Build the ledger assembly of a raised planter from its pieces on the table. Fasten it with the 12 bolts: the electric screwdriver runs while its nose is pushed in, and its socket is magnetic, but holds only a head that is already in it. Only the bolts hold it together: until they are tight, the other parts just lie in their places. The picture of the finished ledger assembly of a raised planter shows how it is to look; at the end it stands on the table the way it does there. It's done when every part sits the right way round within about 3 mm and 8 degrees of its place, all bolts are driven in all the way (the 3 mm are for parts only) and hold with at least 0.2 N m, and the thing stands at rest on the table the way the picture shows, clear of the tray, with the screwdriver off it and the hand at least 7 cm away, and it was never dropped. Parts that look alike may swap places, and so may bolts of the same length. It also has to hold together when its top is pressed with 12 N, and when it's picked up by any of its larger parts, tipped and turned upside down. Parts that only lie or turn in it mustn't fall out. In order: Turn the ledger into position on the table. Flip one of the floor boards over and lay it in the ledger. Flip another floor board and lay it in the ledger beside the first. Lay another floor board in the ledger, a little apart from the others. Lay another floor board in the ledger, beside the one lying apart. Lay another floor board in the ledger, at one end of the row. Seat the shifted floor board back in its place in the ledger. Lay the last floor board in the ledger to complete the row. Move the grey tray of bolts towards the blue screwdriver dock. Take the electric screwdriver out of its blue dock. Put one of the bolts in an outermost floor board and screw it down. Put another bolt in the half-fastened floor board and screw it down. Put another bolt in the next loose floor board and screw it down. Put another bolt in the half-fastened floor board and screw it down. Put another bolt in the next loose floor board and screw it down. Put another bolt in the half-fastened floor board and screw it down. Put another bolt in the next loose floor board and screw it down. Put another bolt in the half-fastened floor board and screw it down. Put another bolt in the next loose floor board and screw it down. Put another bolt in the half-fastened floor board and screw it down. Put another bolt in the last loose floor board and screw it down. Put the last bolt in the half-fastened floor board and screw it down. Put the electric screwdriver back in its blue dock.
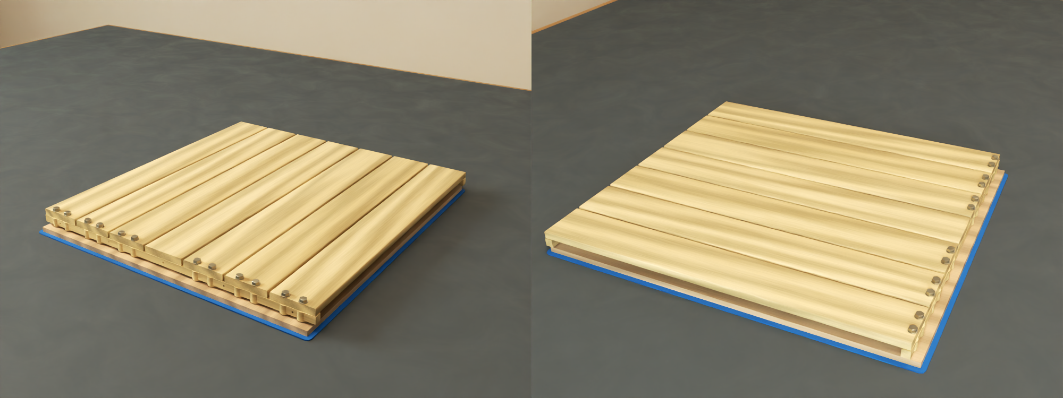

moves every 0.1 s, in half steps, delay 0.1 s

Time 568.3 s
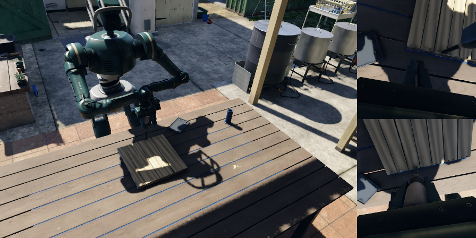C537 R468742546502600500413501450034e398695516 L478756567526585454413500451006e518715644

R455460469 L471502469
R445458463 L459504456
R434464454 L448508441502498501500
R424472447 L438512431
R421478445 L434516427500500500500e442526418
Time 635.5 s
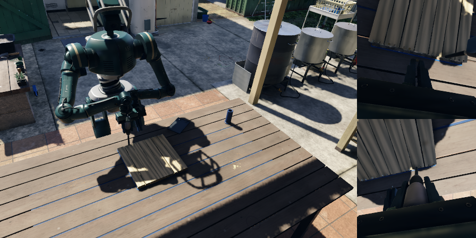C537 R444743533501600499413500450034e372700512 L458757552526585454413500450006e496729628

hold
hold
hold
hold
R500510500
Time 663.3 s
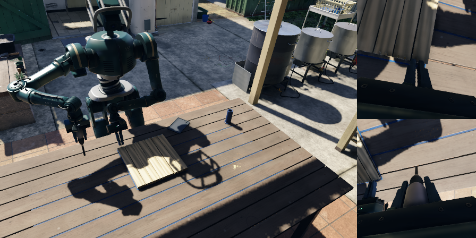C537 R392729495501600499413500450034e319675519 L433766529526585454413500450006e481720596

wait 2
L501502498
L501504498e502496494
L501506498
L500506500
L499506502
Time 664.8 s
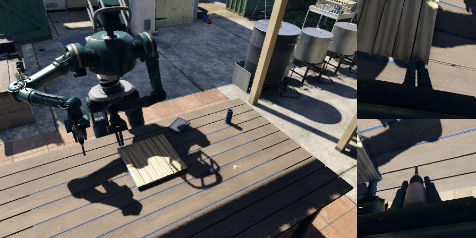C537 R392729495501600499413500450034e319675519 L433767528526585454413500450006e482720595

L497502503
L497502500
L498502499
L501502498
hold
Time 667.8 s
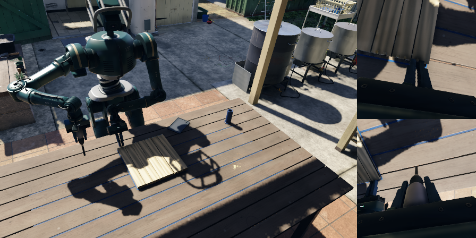C537 R392729495501600499413500450034e319675519 L433769529526585454413500450007e482721596

hold
L500498500
L499496502
R505498504 L497492503
R515498510 L496486507
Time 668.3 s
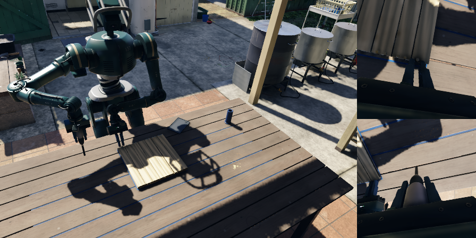C537 R392729495501600499413500450034e319675519 L433768529526585454413500450011e482721596

R528498519 L496476510501502498500
R546498532 L498464517501504496500
R561498543 L510458519502510491500
R575500554 L527456521507522485500
R582504558 L551464518512534474505
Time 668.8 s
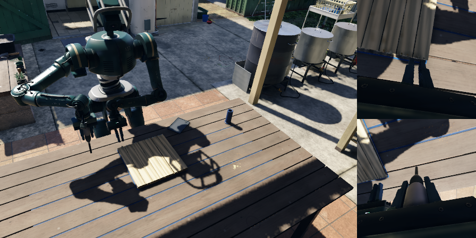C537 R402729503501600499413500450034e329681514 L434760533527585454411504455011e486718595

R585508561 L575472515517546465500e569454488
R585514561 L590482515521554457500
R584518559 L601488518524558454500
R578520554 L602494525527558454500
R570520548 L600496531527556454500e579436516
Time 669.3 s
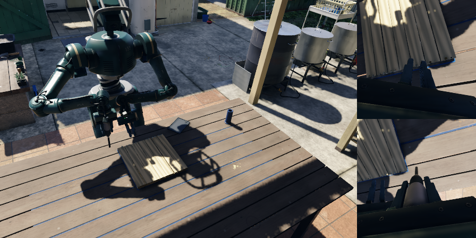C537 R422732517500600499413500450034e348690509 L452754537534582454407537496016e502708594

R557518539 L595500540528556456500
R537514527 L594502547529554454500
R521508516 L589504553530552457504e559442530
R509502508 L586506556531550458500
L582508561533548459500
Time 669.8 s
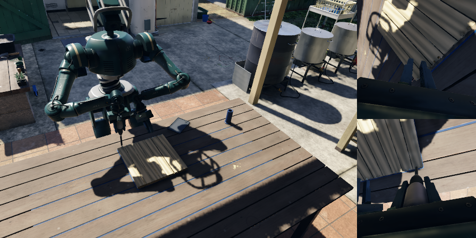C537 R435737526501600499413500450034e362695509 L477754548544577454440563549017e520692600

L577510567531546461500e539452534
Re500494497 L573510571531544461500
L572512573531542464500e534476556
L570514574531540464500e536500584
L568518580530538465500e531512601
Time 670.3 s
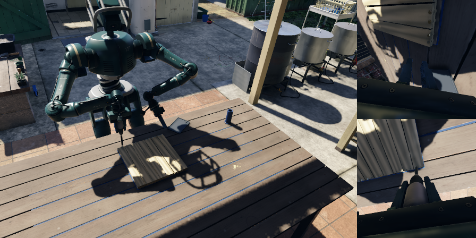C537 R435737526501600499413501451034e362695509 L499757567552573456495554584020e533681616

L562516581530536465500e523510608
L560518584532534467500e516508612
L557520584530534468500e509504611
L556522585531532471500e502500613
L550518583529530472500e496496608
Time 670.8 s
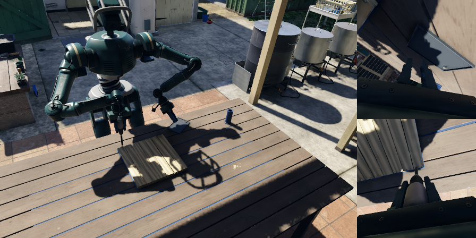C537 R435737526501600500413500450034e362695509 L515762588559568457536525590020e537683645

L543514572525526474500e491492593
L534512559520520480500
L524508539513514488500e492490546
L513506525508508494500
L506502511
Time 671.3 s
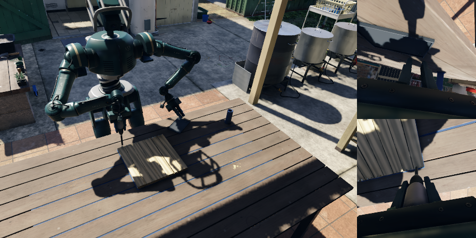C537 R435737526501600499413500450034e362695509 L524766604563565458555501584020e535681661

hold
hold
hold
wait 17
L500500500501500498503
R499500502 L501502498501500498503
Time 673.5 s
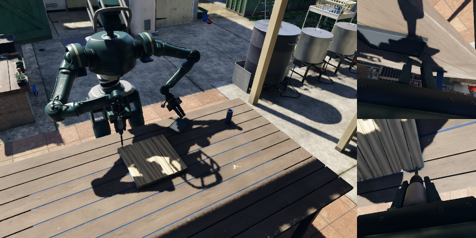C537 R435737526501600499413500450034e363695509 L525766604563565458555501583020e535680662

R498504506 L505504494503500497492e498508499
R496508507 L511508491508502494500
R496512507499500502500 L516512485512502492488e497518492
R496512505 L517514483512502492500
R497508503 L515516486511502494500
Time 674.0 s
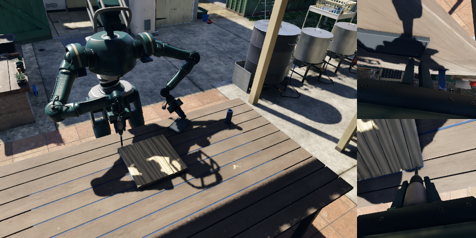C537 R435739527500600499413500450034e362696509 L527768602566565461556493583011e535683660

L512514489507502495500
R500500500 L507510492503500497500
L503506497
hold
hold
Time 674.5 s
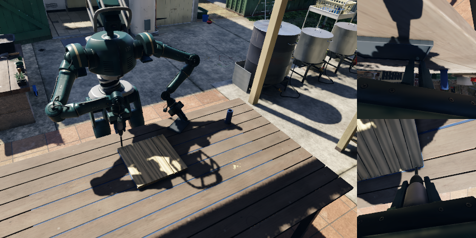C537 R434740527500600499413500450034e362696510 L529770600568564464556487582011e535686657

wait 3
R500500500
R500502500
hold
R500502500
R500502503
R499502504
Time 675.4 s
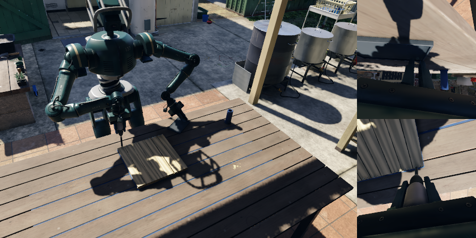C537 R435740527500600499413500450034e362697510 L529770600568564464556487582011e535686657

R497502503
R497502500
R497502497503500500500
R498502496
R500502497
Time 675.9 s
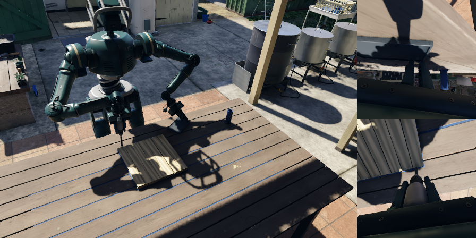C537 R434740527501600499413501450034e361697510 L529770600568564464556487582011e535686657

R503500500
hold
R503500503
R502500504
hold
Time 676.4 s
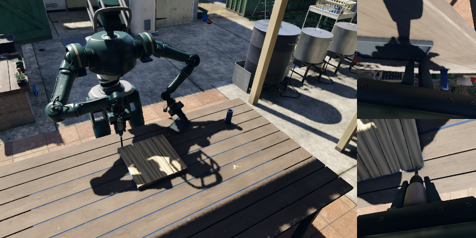C537 R435740527500600499413500450034e362697510 L529770600568564464556487582011e535686657

R497500503
hold
R498500499
R500502497
hold
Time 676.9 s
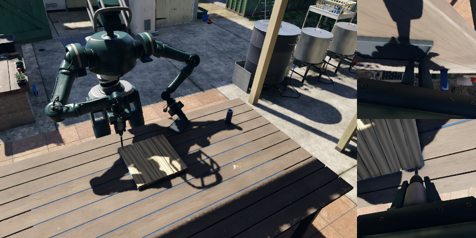C537 R435741528501600499413500450034e362697510 L529770600568564464556487582011e535686657

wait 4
R498504499
R498506499
R500508500
hold
hold
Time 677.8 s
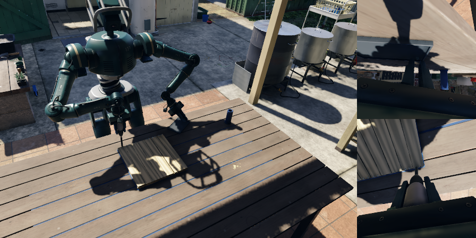C537 R435741528501600500413501450034e361697510 L529770600568564464556487582011e535686657

hold
hold
hold
hold
R500508500
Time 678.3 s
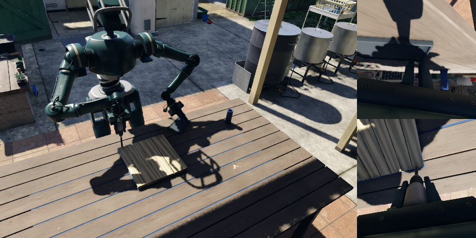C537 R435741527501600499413500450034e362697510 L529770600568564464556487582011e535686657

L502502501
L502504501
R500508503 L502506501
L500506500
hold
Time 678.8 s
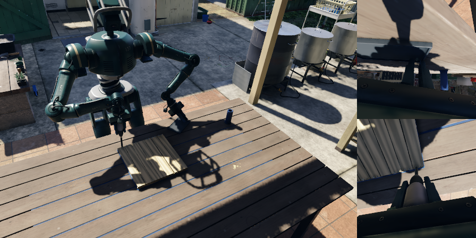C537 R435741527501600499413500451034e361697510 L530771600568564464556487582011e535686657

R499508502 L500504500
L500506500
L500500500
R500508503
hold
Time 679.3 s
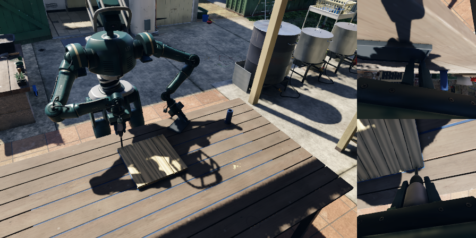C537 R435742527501600499413500450034e361697510 L530772600568564463556487582011e534686656

hold
hold
hold
R499508502
hold
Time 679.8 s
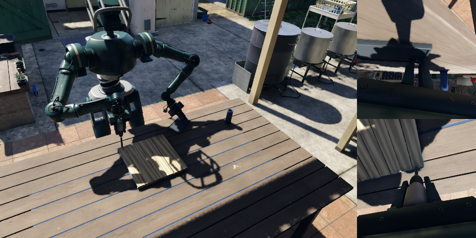C537 R435742527501600499413500450034e361697510 L530771600568564463556487582011e534686657

L501500498500500500489
R500510503
hold
hold
hold
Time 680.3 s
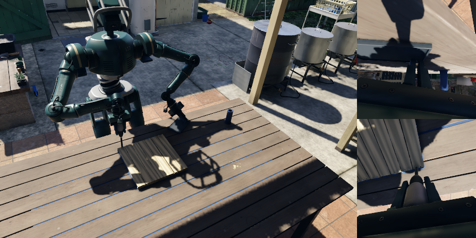C537 R435742527501600499413500450034e361698510 L530771600568564464556487582006e534686657

hold
hold
R499510502 L500498500
L500494500
L498482499
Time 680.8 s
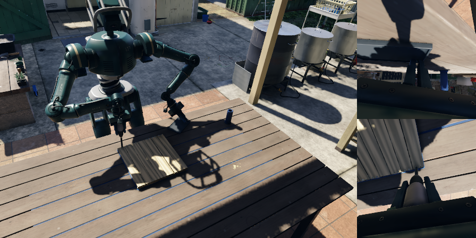C537 R435743527501600499413500450034e361698510 L530771600568564463556487582006e534686657

L498470496
L496460489496496505500
R500510503 L493456478489490509500
L483456459481482515500
L470462440473476522500
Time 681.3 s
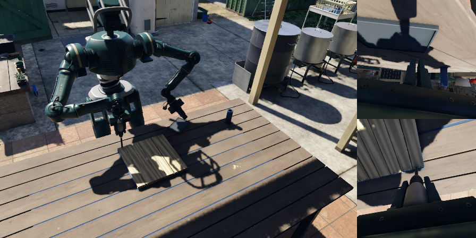C537 R435743527501600499413500450034e361698510 L529763598567565463554492584006e535682659

L461470423466468526500
L453476414461462532500
R499510502 L447480412457458537500e497534431
L443484413456456539500
L440486416457454540500
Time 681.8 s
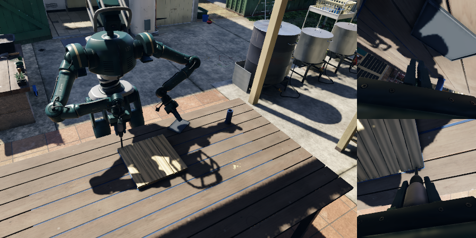C537 R435743527501600499413500450034e361698510 L518755578560570462524530592006e535688647

L435486420458450543500
L431488427456448544500
L426492433455446546500
R500510503 L422496440458444545500e457554446
L418498445461442548500
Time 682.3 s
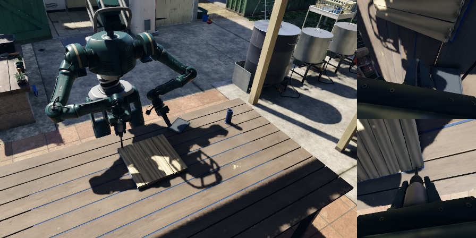C537 R435743527501600499413500450034e361698510 L501752558550576458466562571006e528701631

L416502453464442548500
L412504464464440548500
L409506471465440546500
L405508478466440548500
L404514488471438549500
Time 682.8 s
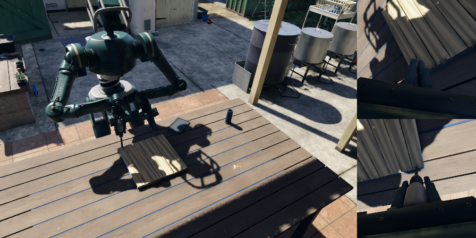C537 R435743527500600499413500450034e361698510 L478752547539581456416550518006e512717621

L403516495472438550500e412556503
L412516500475444544500
L419516504479450540500
L438514504485462529500
L459510504491474519500
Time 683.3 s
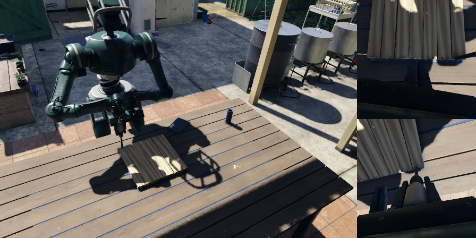C537 R435743527501600499413500450034e361698510 L453757547527585455409507459006e487732623

L479504503495486512500
L492502501
hold
hold
hold
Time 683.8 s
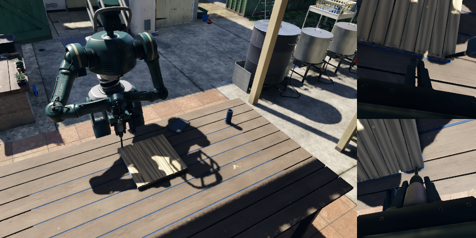C537 R435743527500600499413500450034e361698510 L449757547525585454413499450006e484734624

R499506502
R497498500
R490484496 L497500497
R478472486 L491500489
R460460473 L480502480
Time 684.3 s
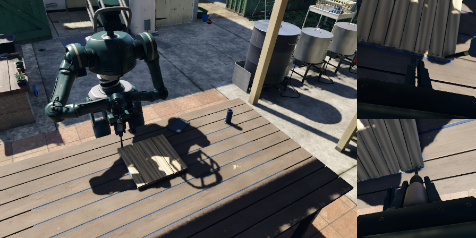C537 R434741527501600500413501450034e359696510 L449757546525585454413499451006e483734623

R446456461 L469504465e475496462
R434460451 L458510453
R424470444 L448514441
R418476439 L445518439498500499500
R415482439 L451518444e455484451
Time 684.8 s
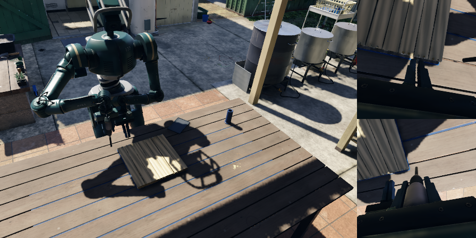C537 R419732516501600500413500450034e344689510 L440759537526585455413500450006e476733614

R416484438 L459518456e474480454
R418490439 L471514469
R421494442 L483510483e496488478
R428496448499500502500 L494506492
R442496457 L500502497
